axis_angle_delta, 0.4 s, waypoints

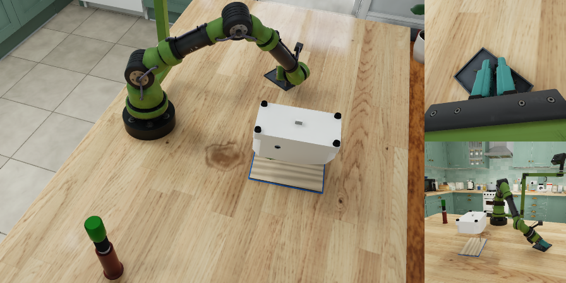R 370 383 21, -25 76 -60, 95 32 0, 12. Camera 497 -789 904, -22 63 -74, 94 34 0

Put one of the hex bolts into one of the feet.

position: 0.0 0.0 0.5; rotation: -0.83 -0.43 0.36 0.1; gripper: 0.6
